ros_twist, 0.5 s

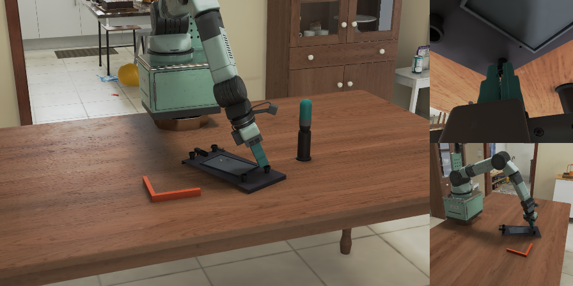R 550 85 50, 12 39 -91, -98 20 -5, 6. Camera 1975 -529 685, -89 30 -35, 32 95 -1

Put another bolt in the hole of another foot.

twist: {linear: {x: 0.001, y: -0.002, z: -0.006}, angular: {x: 0.00, y: 0.00, z: 0.00}}
gripper: {position: 0.000}
